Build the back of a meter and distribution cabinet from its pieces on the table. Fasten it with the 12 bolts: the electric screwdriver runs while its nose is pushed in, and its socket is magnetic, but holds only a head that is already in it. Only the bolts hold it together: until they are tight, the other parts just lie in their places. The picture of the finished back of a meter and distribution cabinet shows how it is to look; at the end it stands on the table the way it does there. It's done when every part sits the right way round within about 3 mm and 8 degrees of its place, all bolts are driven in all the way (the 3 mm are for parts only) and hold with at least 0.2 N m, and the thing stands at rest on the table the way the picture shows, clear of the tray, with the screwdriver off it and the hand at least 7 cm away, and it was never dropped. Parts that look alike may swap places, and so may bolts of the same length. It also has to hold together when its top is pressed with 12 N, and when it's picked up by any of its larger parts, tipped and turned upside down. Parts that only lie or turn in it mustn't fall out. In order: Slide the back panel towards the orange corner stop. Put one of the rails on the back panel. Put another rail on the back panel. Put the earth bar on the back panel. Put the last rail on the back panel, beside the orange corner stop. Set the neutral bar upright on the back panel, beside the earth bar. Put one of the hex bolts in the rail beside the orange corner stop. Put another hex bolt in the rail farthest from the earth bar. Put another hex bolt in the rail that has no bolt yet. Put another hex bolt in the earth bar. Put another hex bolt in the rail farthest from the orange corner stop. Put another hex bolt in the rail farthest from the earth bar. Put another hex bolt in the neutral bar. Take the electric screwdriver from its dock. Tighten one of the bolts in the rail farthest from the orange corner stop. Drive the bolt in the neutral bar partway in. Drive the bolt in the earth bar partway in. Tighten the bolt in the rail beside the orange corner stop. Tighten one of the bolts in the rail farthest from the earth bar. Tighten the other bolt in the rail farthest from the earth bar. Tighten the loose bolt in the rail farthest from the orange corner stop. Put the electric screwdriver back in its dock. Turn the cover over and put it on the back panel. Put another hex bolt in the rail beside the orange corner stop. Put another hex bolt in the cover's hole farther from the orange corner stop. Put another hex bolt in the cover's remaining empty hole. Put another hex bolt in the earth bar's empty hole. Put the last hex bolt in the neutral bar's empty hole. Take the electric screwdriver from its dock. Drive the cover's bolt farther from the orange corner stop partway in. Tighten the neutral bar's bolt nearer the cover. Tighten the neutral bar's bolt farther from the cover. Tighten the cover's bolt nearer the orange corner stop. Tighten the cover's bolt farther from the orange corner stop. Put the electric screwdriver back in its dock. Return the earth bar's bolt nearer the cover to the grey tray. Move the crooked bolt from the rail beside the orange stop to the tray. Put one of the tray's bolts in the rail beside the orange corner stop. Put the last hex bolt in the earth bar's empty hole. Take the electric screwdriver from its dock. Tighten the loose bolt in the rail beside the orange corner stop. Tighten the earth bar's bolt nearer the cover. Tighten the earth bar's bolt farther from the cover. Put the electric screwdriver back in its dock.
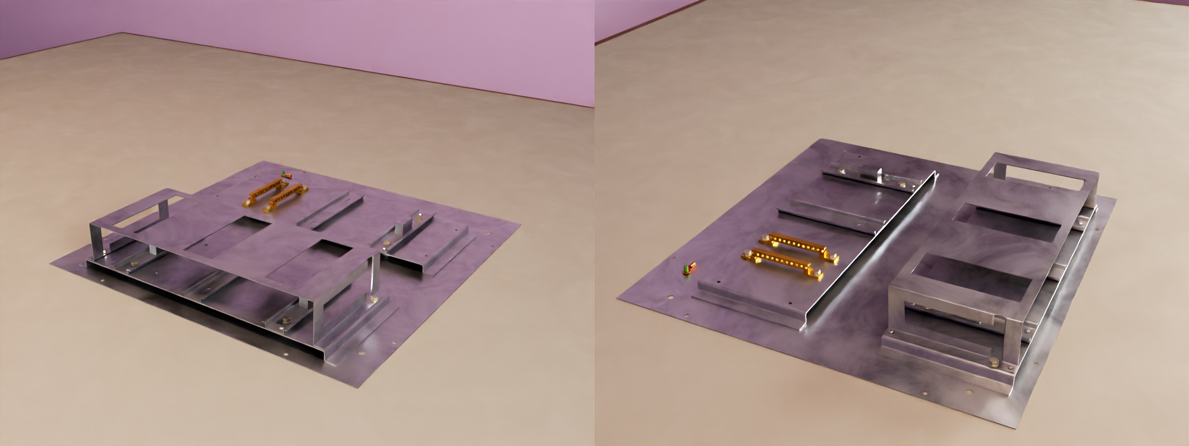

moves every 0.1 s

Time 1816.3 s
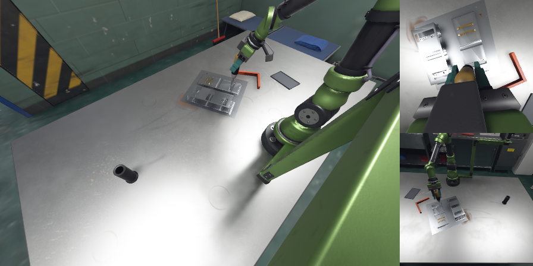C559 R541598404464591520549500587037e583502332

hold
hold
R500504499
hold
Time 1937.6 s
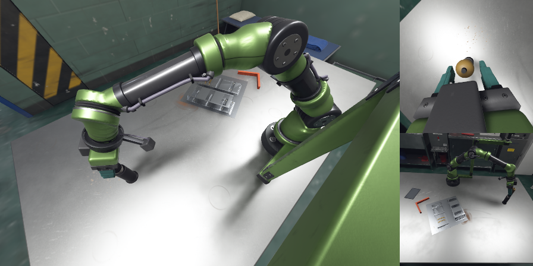C559 R436593282460591490476500597060e531529312

R523475506
R521477505
R515483504
R510490502
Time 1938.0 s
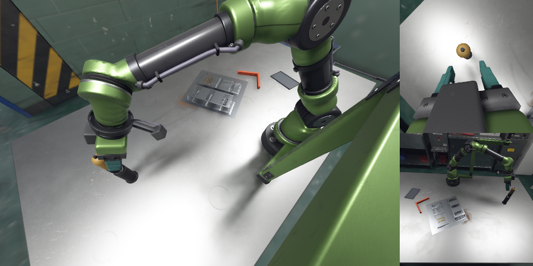C559 R444584284460591490476500597060e539520314

hold
hold
hold
R500500500
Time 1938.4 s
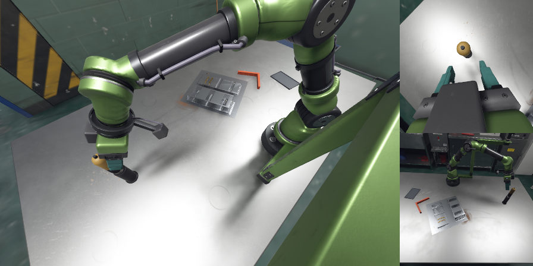C559 R445584284460591490476500597060e540519314

hold
hold
hold
hold
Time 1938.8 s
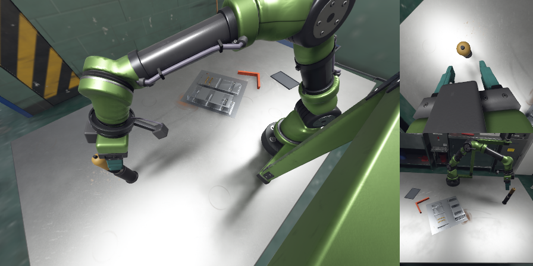C559 R445583284460591490476500597060e540519314

done
